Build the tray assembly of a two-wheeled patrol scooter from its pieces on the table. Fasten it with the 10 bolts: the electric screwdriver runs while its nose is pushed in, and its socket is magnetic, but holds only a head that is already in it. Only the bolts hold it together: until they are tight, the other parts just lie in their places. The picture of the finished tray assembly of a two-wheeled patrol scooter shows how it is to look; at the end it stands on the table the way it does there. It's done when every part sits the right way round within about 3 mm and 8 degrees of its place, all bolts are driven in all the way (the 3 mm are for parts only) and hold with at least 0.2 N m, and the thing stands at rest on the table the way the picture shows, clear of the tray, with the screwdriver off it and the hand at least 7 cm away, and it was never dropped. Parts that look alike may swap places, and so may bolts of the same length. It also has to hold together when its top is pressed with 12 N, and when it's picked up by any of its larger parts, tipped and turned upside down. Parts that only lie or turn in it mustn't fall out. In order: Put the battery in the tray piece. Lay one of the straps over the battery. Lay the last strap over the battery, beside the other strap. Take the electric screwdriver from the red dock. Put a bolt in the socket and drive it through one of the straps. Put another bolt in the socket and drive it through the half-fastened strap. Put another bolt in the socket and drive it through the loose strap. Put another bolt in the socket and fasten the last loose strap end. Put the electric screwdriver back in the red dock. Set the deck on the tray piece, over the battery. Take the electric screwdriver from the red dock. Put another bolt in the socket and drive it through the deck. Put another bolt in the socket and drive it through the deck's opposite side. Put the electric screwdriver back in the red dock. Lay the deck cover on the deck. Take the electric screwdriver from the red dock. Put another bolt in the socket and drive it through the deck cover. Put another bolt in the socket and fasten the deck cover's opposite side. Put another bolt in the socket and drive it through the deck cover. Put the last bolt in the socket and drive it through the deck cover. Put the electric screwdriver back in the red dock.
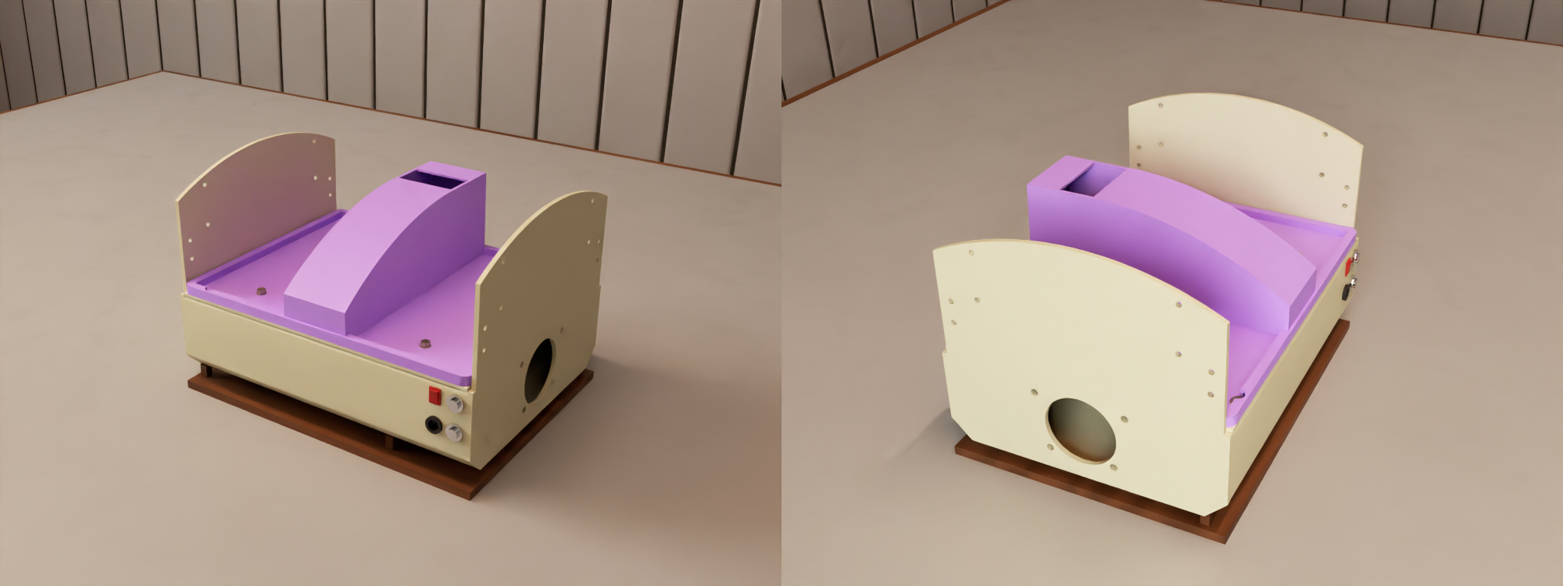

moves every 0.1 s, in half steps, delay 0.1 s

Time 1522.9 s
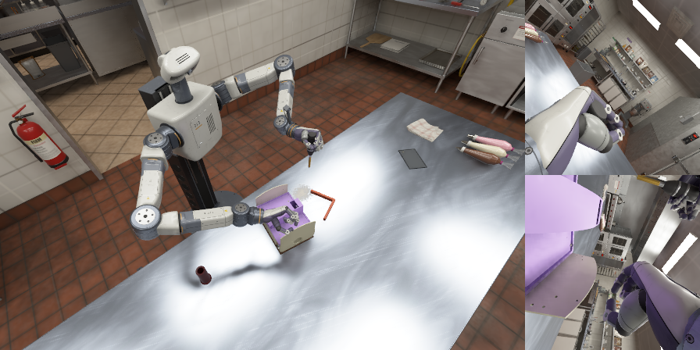C549 R517719372572540443568479570003t518534606i518560608m507543574r490540566l479539559e390681363 L540673433509498400401505491000t519471623i522459622m506459622r490461574l478463572e517650553

R523520471531516506500 L480498407500504500500
R523520471532516506500 L477498403502504501500e491496405
R522522473531516506500 L477500408
R524520473531516506500 L478506410503504499500
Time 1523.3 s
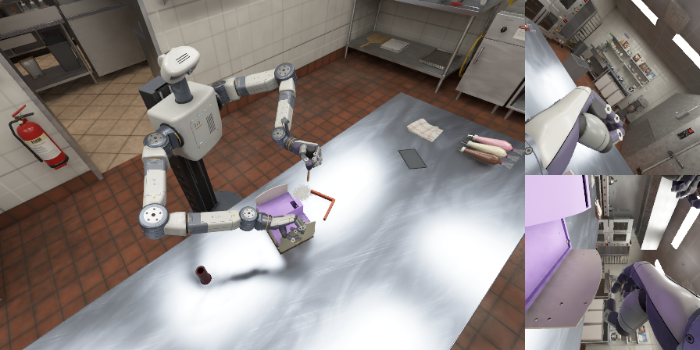C549 R523725365561558447578466553003t518534606i518560608m507543574r490540566l479539559e398681365 L535672409505497400400504494000t519471623i522459622m506459622r490461574l478463572e516650528

R524520473531514506500 L482516416
R525518474529514505500 L486528423502504501500
R519518478524512505500 L489546433502504501500
R514512484518510504500 L491560443
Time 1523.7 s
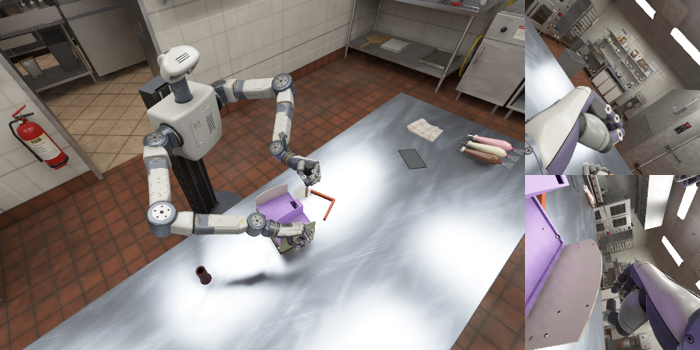C549 R527730360554570454584460537003t518534606i518560608m507543574r490540566l479539559e403680366 L532676393503497400400505497000t519471623i522459622m506459622r490461574l478463572e513654515

R508508488512506503500 L491566458503502499500
R503504493506504501500 L491568472
L494564484502502501500
L497554492
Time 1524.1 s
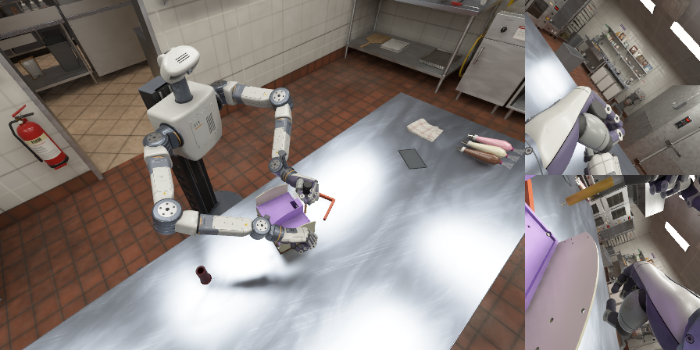C549 R529732357551576459586458529003t518534606i518560608m507543574r490540566l479539559e406679367 L530690383501498400400505499000t519471623i522459622m506459622r490461574l478463572e510665505

L499538497
L500526500
L499516502
L499510502
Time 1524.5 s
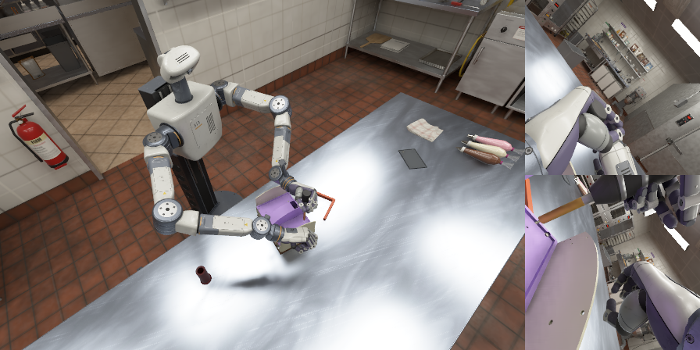C549 R530732357551576459586458529003t518534606i518560608m507543574r490540566l479539559e406679367 L529699381500498400400504500000t519471623i522459622m506459622r490461574l478463572e509672502

hold
L500500500
hold
hold
hold
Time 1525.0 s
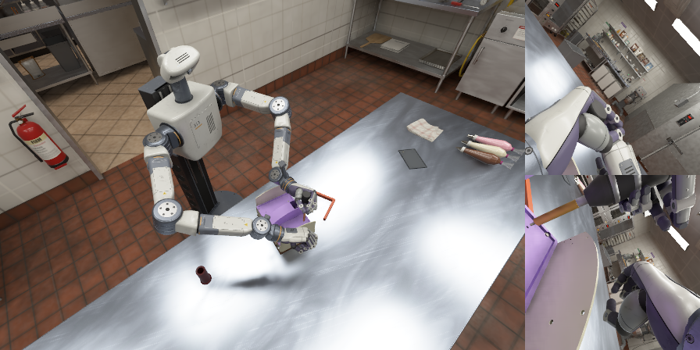C549 R530732357551576459586458529003t518534606i518560608m507543574r490540566l479539559e406679367 L529701381500498400400504500000t519471623i522459622m506459622r490461574l478463572e509673502

hold
hold
hold
hold
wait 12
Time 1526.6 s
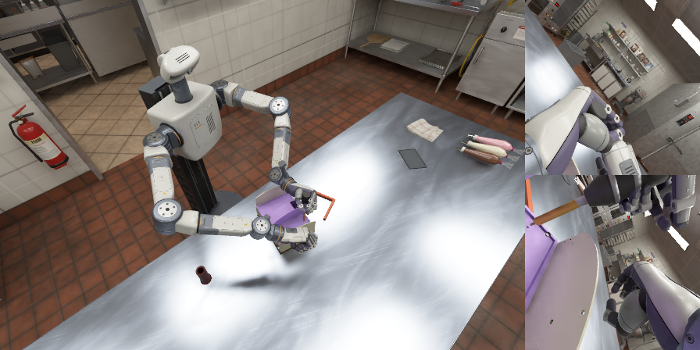C549 R530732357551576459586458529003t518534606i518560608m507543574r490540566l479539559e406679367 L529701381500498400400504500000t519471623i522459622m506459622r490461574l478463572e509673502

hold
hold
hold
hold
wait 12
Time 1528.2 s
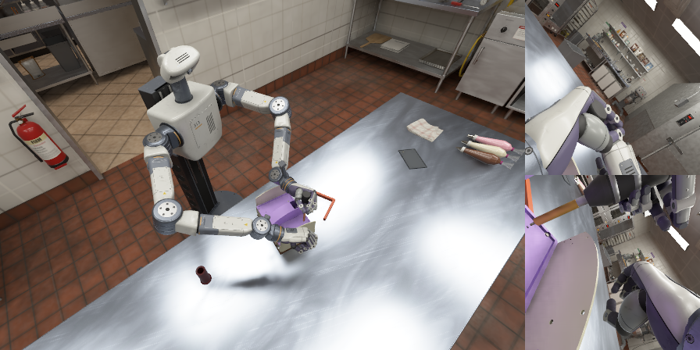C549 R530732357551576459586458529003t518534606i518560608m507543574r490540566l479539559e406679367 L529701381500498400400504500000t519471623i522459622m506459622r490461574l478463572e509673502

hold
hold
hold
hold
hold
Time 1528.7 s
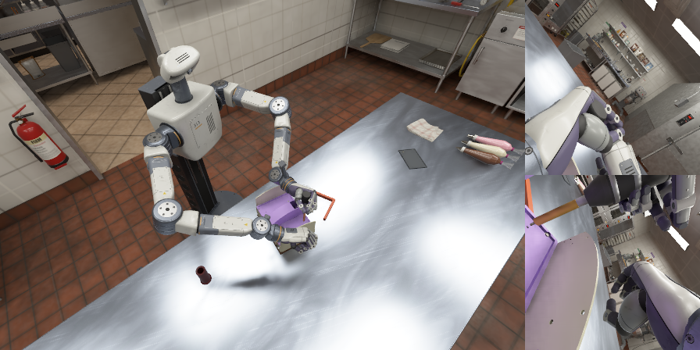C549 R530732357551576459586458529003t518534606i518560608m507543574r490540566l479539559e406679367 L529701381500498400400504500000t519471623i522459622m506459622r490461574l478463572e509673502

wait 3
Lt500497499
hold
Lt500497500
hold
L500500500t501497500
L500502500
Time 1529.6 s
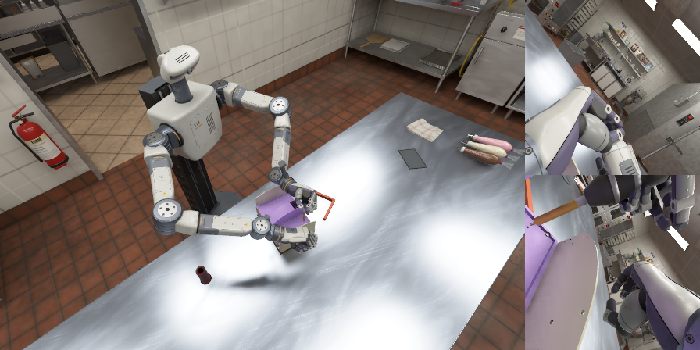C549 R530732357551576459586458529003t518534606i518560608m507543574r490540566l479539559e406679367 L529701381500498400400504500000t518471623i522459622m506459622r490461574l478463572e509673502

L498504499
L498504499
L498502499
L498500499
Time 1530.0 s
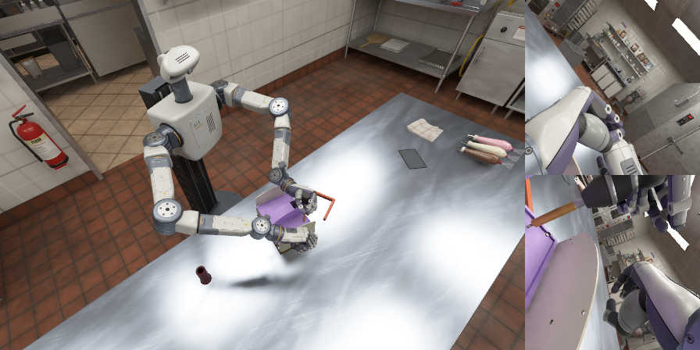C549 R530732357551576459586458529003t518534606i518560608m507543574r490540566l479539559e406679367 L529702381500498400400504500000t518471623i522459622m506459622r490461574l478463572e509673502

hold
L498500499
hold
L498500499
L500500500
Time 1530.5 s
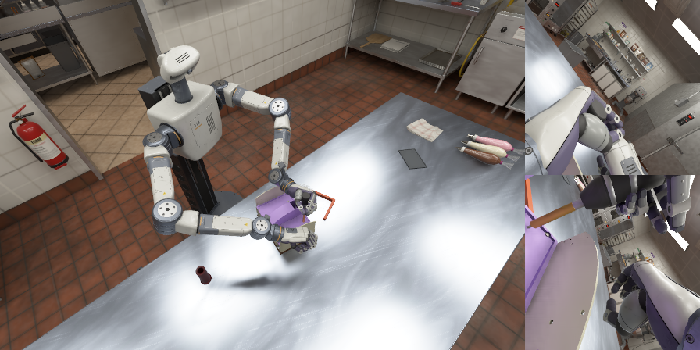C549 R530732357551576459586458529003t518534606i518560608m507543574r490540566l479539559e406679367 L529702381500498400400504500000t518471623i522459622m506459622r490461574l478463572e508674501

hold
R500500500
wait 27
Lt502496499
hold
hold
Lt501497499
hold
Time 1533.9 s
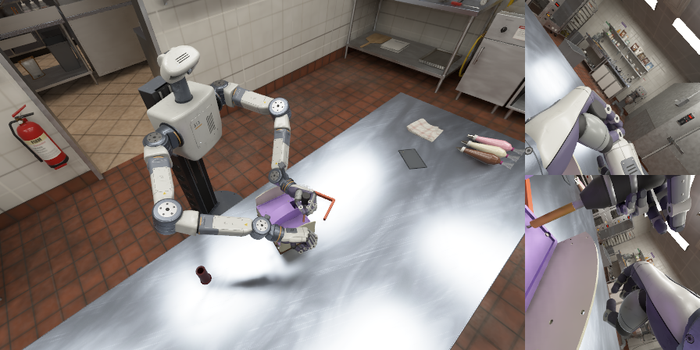C549 R530732357551576459586458529003t518534606i518560608m507543574r490540566l479539559e406679367 L529702381500498400400504500000t519471623i522459622m506459622r490461574l478463572e508674501

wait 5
Lt500497500
hold
hold
hold
hold
Lt501496499
hold
hold
hold
hold
L501502503
hold
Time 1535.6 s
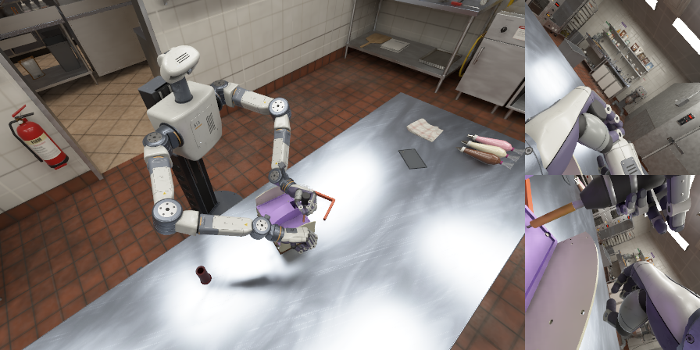C549 R530732357551576459586458529003t518534606i518560608m507543574r490540566l479539559e406679367 L529702381500498400400504500000t519471623i522459622m506459622r490461574l478463572e508674501

L503502504
hold
L504498502
L502496501
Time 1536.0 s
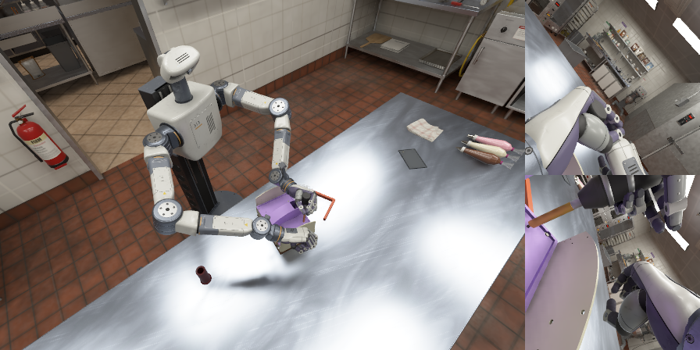C549 R530732357551576459586458529003t518534606i518560608m507543574r490540566l479539559e406679367 L529703381500498400400504500000t519471623i522459622m506459622r490461574l478463572e509674502

L500496500
L496498498
hold
L496498498
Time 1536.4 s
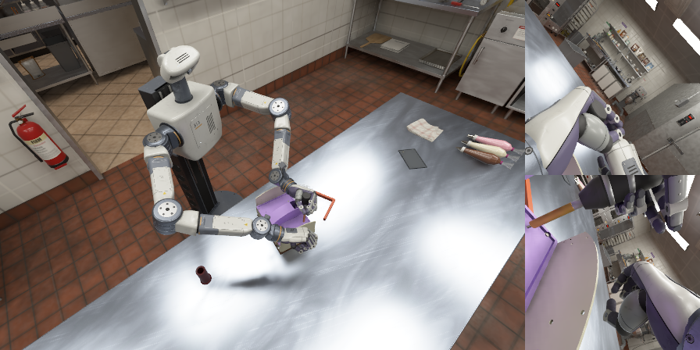C549 R530732357551576459586458529003t518534606i518560608m507543574r490540566l479539559e406679367 L529703381500498400400504500000t519471623i522459622m506459622r490461574l478463572e509674502

L496498498
hold
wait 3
L500498500500500500500
hold
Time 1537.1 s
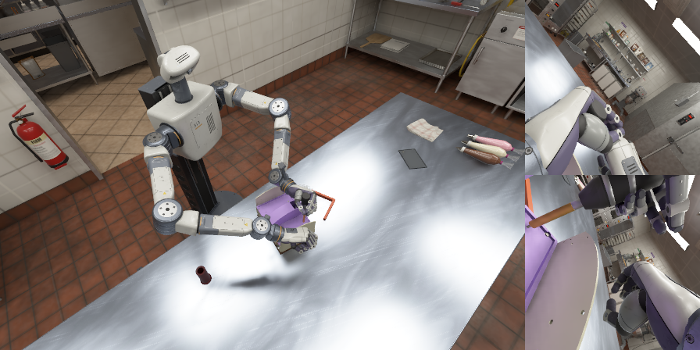C549 R530732357551576459586458529003t518534606i518560608m507543574r490540566l479539559e406679367 L529703381500498400400505500000t519471623i522459622m506459622r490461574l478463572e508674501

hold
hold
hold
hold
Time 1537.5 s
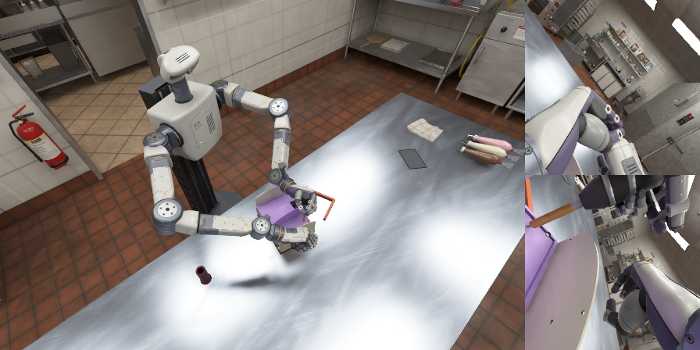C549 R530732357551576459586458529003t518534606i518560608m507543574r490540566l479539559e406679367 L529703381500498400400505500000t519471623i522459622m506459622r490461574l478463572e508674501

hold
hold
hold
hold
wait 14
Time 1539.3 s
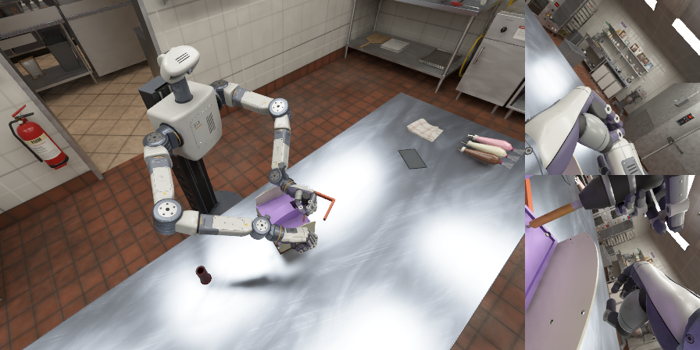C549 R530732357551576459586458529003t518534606i518560608m507543574r490540566l479539559e406679367 L529703381500498400400505500000t519471623i522459622m506459622r490461574l478463572e508674501

hold
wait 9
L500500500
L500502500
L500502500
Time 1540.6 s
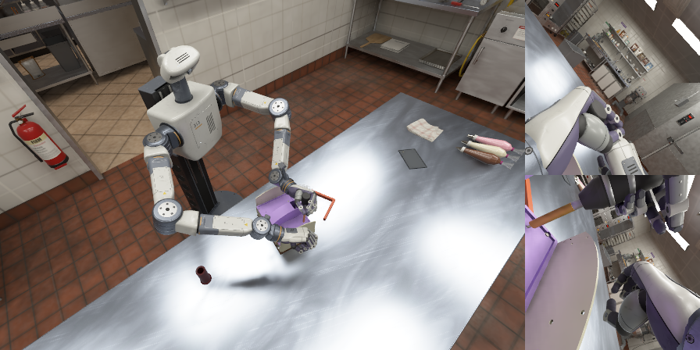C549 R530732357551576459586458529003t518534606i518560608m507543574r490540566l479539559e406679367 L529703381500498400400505500000t519471623i522459622m506459622r490461574l478463572e508674501

L500502500
L500502500
hold
L500500500
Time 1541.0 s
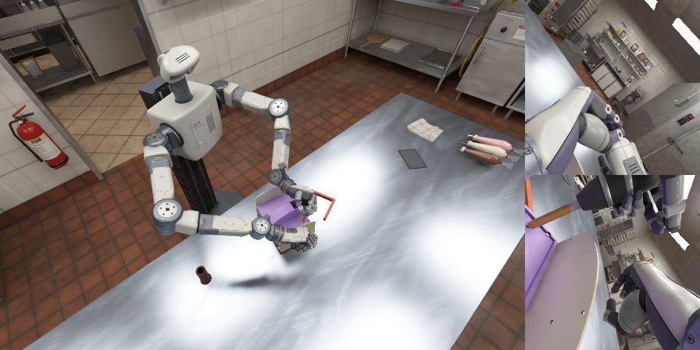C549 R530732357551576459586458529003t518534606i518560608m507543574r490540566l479539559e406679367 L529704381500498400400505500000t519471623i522459622m506459622r490461574l478463572e508675501

hold
L500502500
hold
hold
hold
hold
hold
hold
hold
L500500500
Lt500497500
hold
hold
hold
Lt501496499
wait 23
L500502500
L501504498
L499506497
L499508497
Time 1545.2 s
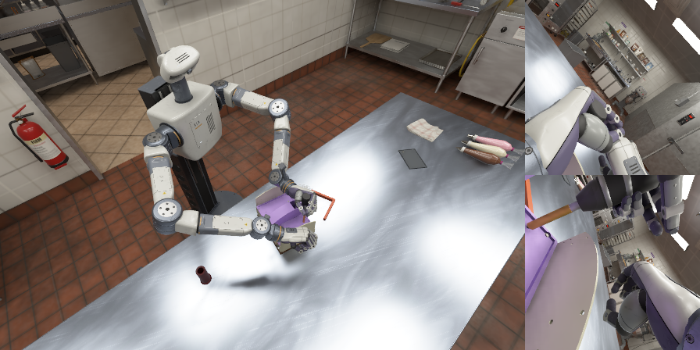C549 R529732357551576459586458529003t518534606i518560608m507543574r490540566l479539559e406679367 L529704381500498400400505500000t519471623i522459622m506459622r490461574l478463572e508675501

L499508497
L499508497
L499508497
L499510497
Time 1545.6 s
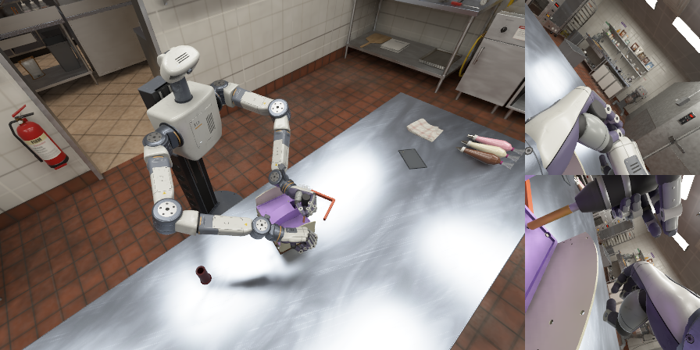C549 R529732358551576459586458529003t518534606i518560608m507543574r490540566l479539559e406679367 L529704380500499400400505500000t519471623i522459622m506459622r490461574l478463572e508675501

L501510498
L501510498
L501512498
hold
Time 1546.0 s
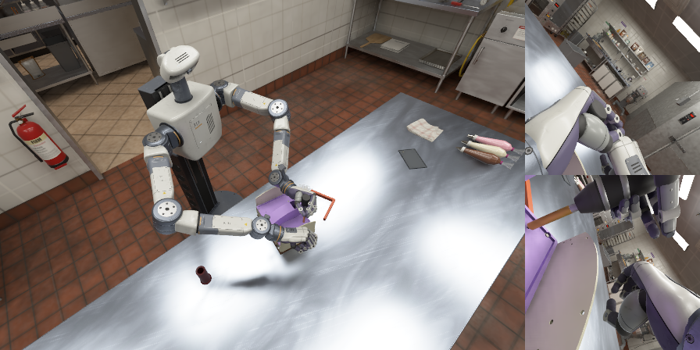C549 R529732358551576459586458529003t518534606i518560608m507543574r490540566l479539559e406679367 L529705380500499400400505500000t519471623i522459622m506459622r490461574l478463572e508675501

hold
L500510500
hold
hold
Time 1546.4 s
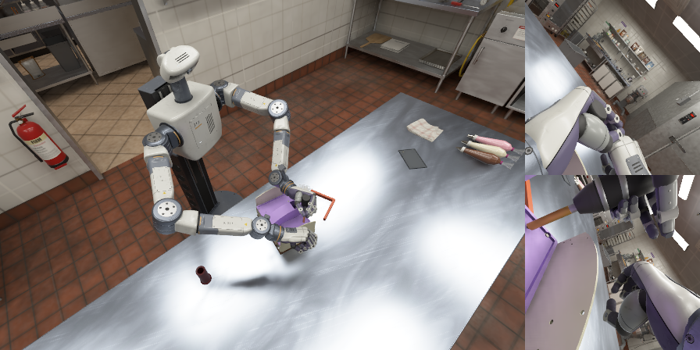C549 R529732358551576459586458529003t518534606i518560608m507543574r490540566l479539559e406679367 L529705380500499400400505500000t519471623i522459622m506459622r490461574l478463572e508675501

hold
hold
hold
hold
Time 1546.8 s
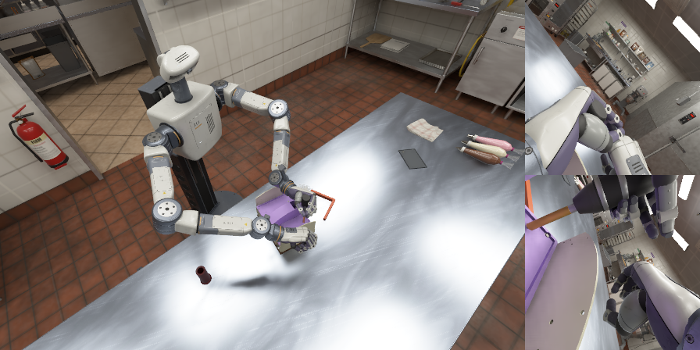C549 R529732358551576459586458529003t518534606i518560608m507543574r490540566l479539559e406679367 L529705380500499400400505500000t519471623i522459622m506459622r490461574l478463572e508675501

hold
hold
L500510500
hold
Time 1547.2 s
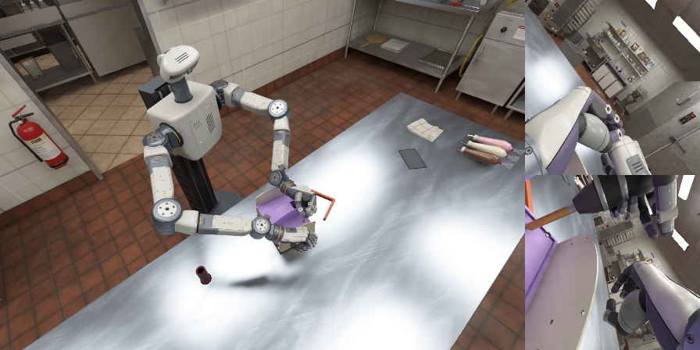C549 R529732358551576459586458529003t518534606i518560608m507543574r490540566l479539559e406679367 L529705380500499400400505500000t519471623i522459622m506459622r490461574l478463572e508676501

hold
L501510498
hold
hold
